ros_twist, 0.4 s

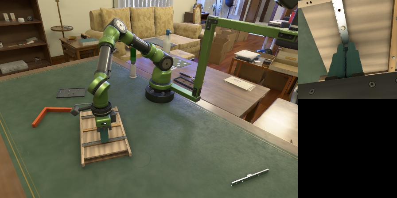R 460 144 814, 0 0 -100, -42 -91 0, 7. Camera 721 629 1331, -60 -60 -53, -73 69 5

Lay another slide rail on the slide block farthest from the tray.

twist: {linear: {x: 0.000, y: 0.007, z: 0.000}, angular: {x: 0.01, y: -0.01, z: -0.07}}
gripper: {position: 0.000}
